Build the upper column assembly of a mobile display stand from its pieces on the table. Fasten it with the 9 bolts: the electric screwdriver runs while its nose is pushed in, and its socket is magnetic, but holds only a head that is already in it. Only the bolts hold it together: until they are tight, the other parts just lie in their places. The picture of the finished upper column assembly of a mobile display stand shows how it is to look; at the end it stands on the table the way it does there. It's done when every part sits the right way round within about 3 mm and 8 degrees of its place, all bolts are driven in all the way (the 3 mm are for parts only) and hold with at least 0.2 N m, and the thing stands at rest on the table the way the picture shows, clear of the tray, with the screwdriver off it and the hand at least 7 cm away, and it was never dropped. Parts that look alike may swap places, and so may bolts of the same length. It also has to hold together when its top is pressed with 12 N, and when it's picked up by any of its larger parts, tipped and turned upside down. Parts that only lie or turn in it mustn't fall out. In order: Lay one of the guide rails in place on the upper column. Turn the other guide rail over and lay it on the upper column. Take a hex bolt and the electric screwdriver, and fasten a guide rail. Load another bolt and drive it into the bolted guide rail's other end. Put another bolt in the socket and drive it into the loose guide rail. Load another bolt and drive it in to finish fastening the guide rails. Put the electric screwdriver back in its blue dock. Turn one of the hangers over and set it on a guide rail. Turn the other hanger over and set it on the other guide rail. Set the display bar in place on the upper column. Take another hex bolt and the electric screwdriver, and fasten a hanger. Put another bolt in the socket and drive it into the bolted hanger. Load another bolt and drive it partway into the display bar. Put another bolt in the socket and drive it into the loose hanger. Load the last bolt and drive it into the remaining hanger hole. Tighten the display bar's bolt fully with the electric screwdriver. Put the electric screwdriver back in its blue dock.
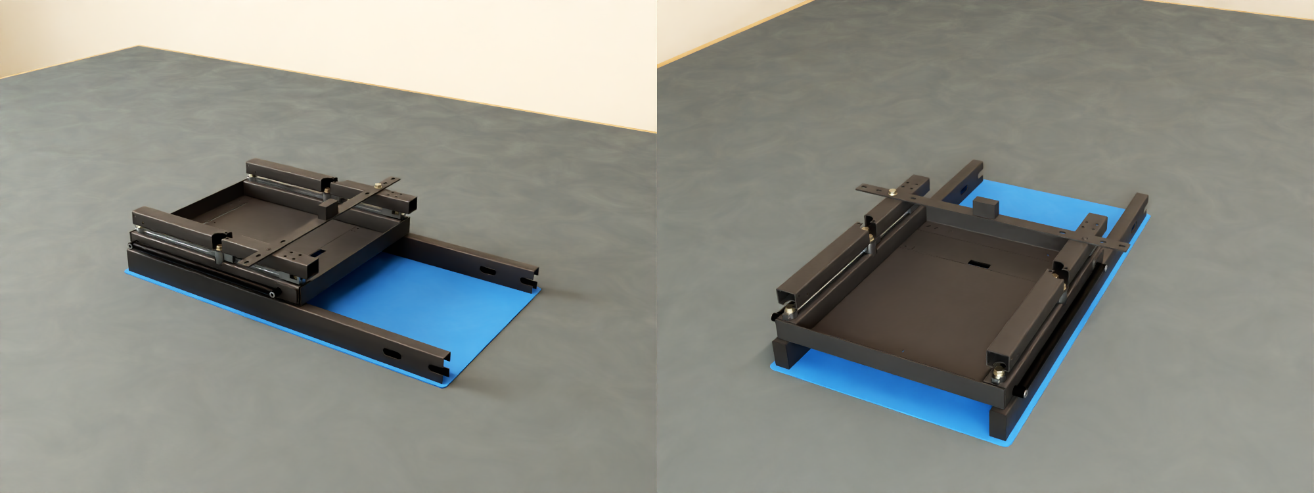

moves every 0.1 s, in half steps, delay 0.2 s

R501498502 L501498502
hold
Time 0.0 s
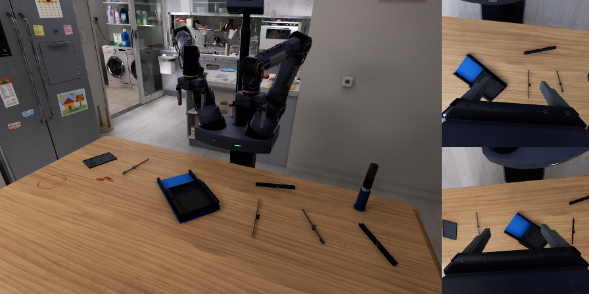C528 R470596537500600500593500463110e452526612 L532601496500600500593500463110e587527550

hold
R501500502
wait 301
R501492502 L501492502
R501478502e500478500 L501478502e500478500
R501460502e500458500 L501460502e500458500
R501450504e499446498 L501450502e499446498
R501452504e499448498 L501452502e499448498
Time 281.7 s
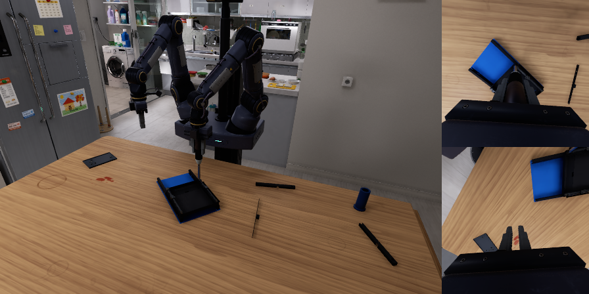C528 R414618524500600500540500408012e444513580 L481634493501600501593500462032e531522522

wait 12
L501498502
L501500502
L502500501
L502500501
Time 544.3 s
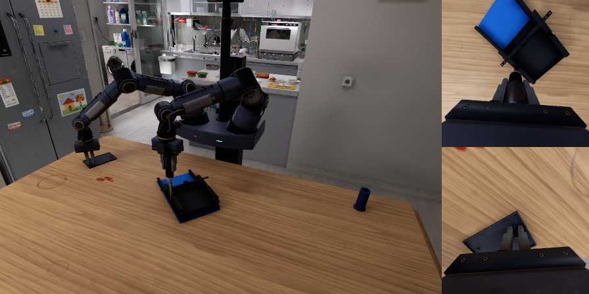C528 R335679539500600500406500465011e395569545 L455635460500600499593500462032e525556491

R502498501500500500489 L502508501
hold
hold
L503506503
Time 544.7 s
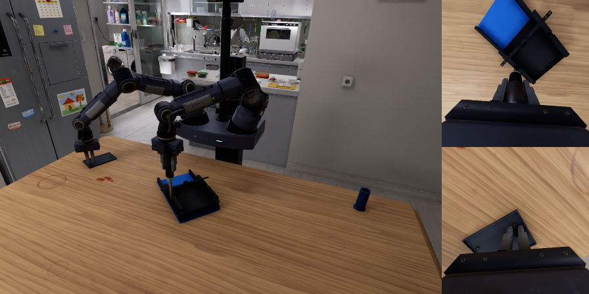C528 R335679539500600500406500465011e395569545 L455636460500600499593500462032e525556491

hold
L503508503
hold
hold
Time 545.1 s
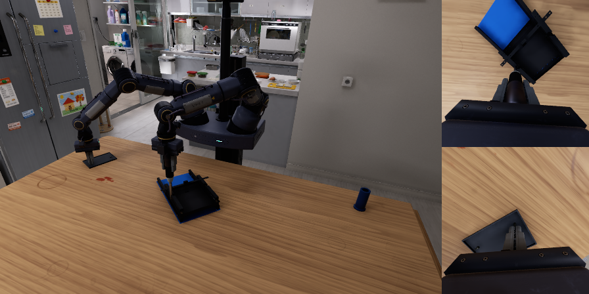C528 R335679539500600500406500465002e395569545 L455635460500600499593500462032e525556491

hold
hold
hold
hold
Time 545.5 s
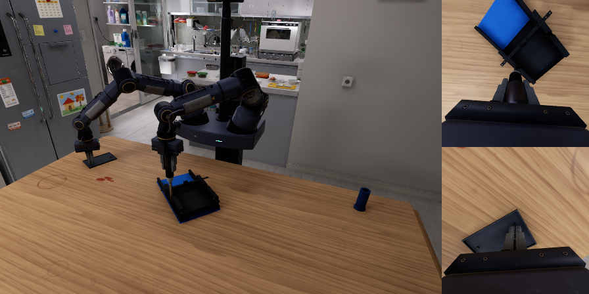C528 R335679539500600500406500465002e395569545 L455636460500600499593500462032e525556491

hold
hold
hold
hold
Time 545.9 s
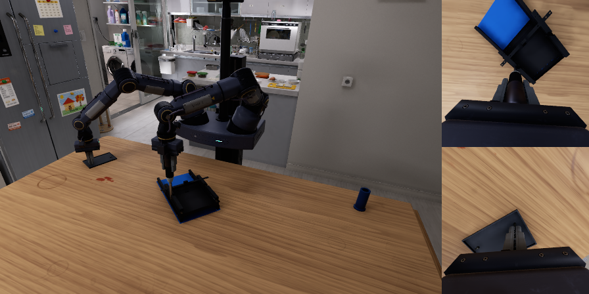C528 R335679539500600500406500465002e395569545 L455636460500600499593500462032e525556491

hold
hold
hold
hold
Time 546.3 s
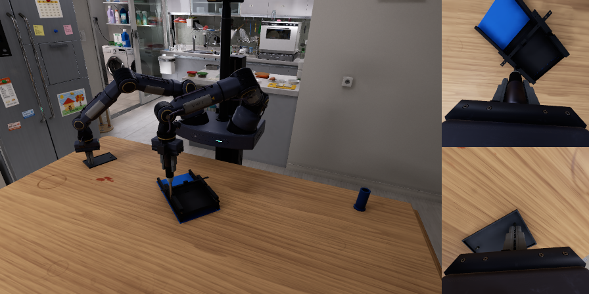C528 R335679539500600500406500465002e395569545 L455636460500600499593500462032e525556491

hold
hold
hold
hold
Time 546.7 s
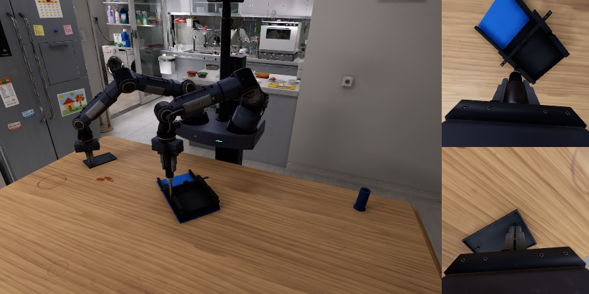C528 R335679539500600500406500465002e395569545 L455636460500600499593500462032e525556491

hold
hold
hold
hold
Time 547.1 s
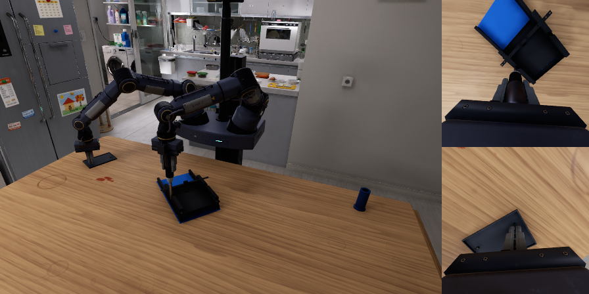C528 R335679539500600500406500465002e395569545 L455636460500600499593500462032e525556491

hold
hold
hold
hold
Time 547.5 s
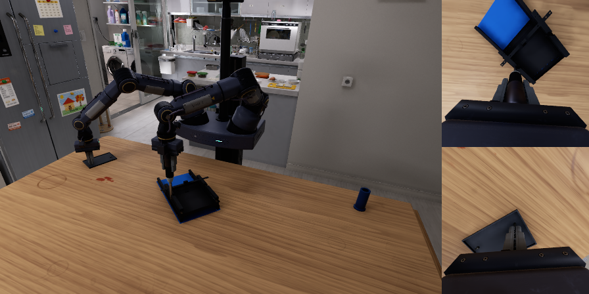C528 R335679539500600500406500465002e395569545 L455636460500600499593500462032e525556491

R502498499500500500514
R502498499500500500511
hold
hold
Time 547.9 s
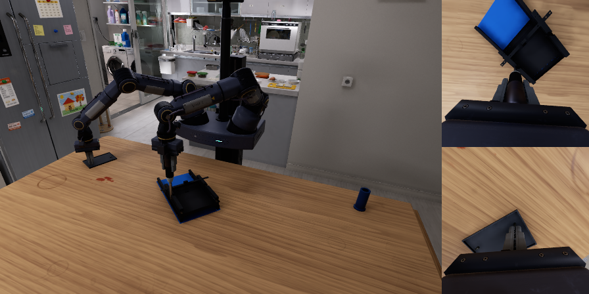C528 R335679539500600500406500465002e395569545 L455636460500600499593500462032e525556491

R502498501500500500493
R502488501
R502476501
R502468501
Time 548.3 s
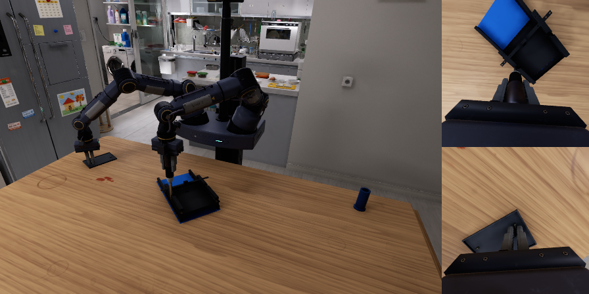C528 R335679539500600500406500465007e395569545 L455636460500600499593500462032e525556491

R502468501
R504478499
hold
R502496499
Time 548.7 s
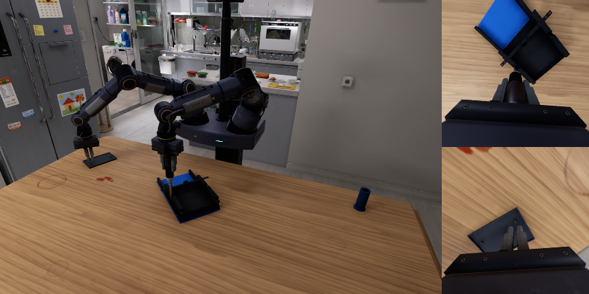C528 R336673539500600500406500465007e396565545 L455636460500600499593500462032e525556491

hold
hold
hold
hold
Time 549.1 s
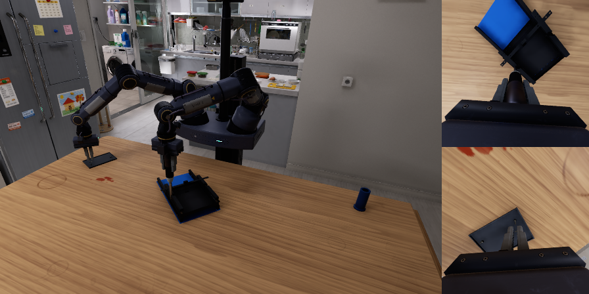C528 R335673539500600500406500465007e397565545 L455636460500600499593500462032e525556491

hold
hold
hold
hold
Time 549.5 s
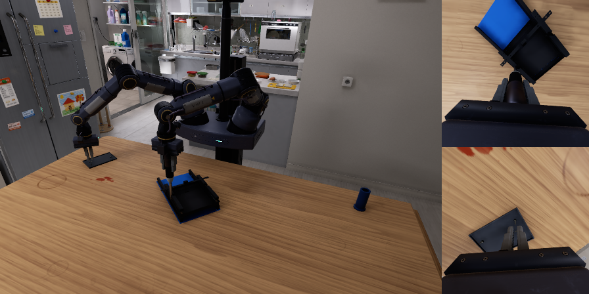C528 R335673539500600500406500465007e397565545 L455636460500600499593500462032e525556491

hold
hold
hold
hold
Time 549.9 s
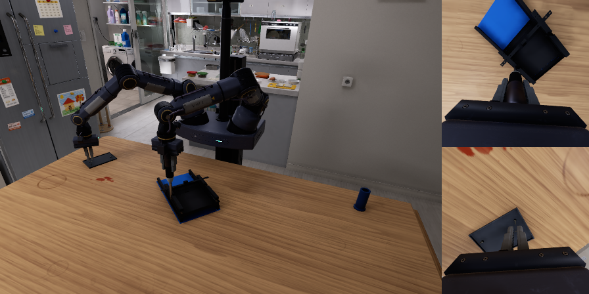C528 R335673539500600500406500465007e397565545 L455636460500600499593500462032e525556491

hold
hold
hold
hold
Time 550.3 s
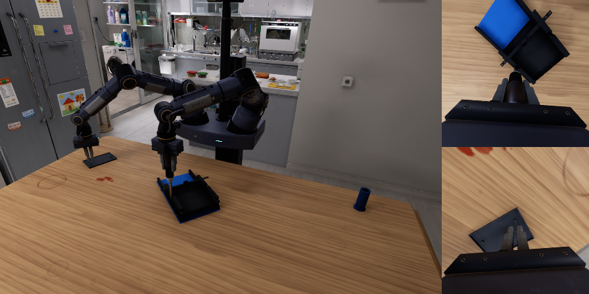C528 R335673539500600500406500465007e397565545 L455636460500600499593500462032e525556491

hold
hold
hold
hold
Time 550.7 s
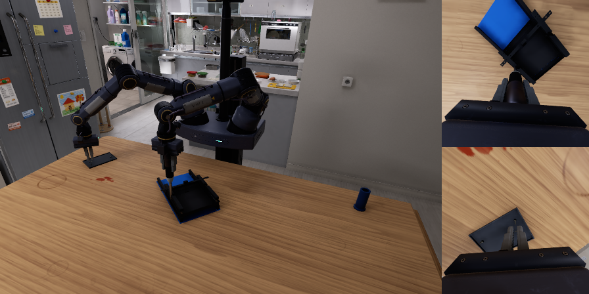C528 R335673539500600500406500465007e397565545 L455636460500600499593500462032e525556491

hold
hold
hold
hold
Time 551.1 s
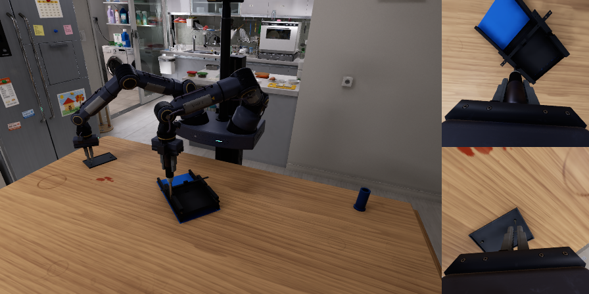C528 R335673539500600500406500465007e397565545 L455636460500600499593500462032e525556491

hold
hold
hold
hold
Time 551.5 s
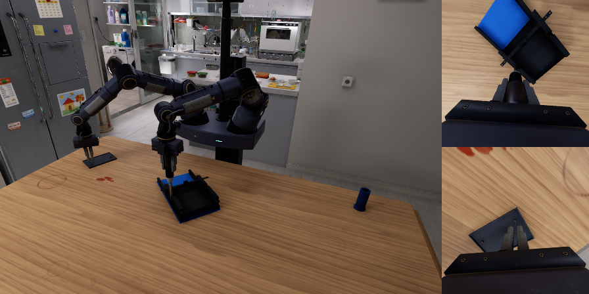C528 R335673539500600500406500465007e397565545 L455636460500600499593500462032e525556491

hold
hold
hold
hold
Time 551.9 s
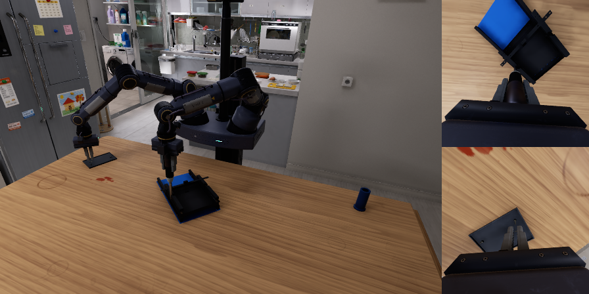C528 R335673539500600500406500465007e397565545 L455636460500600499593500462032e525556491

hold
hold
hold
hold
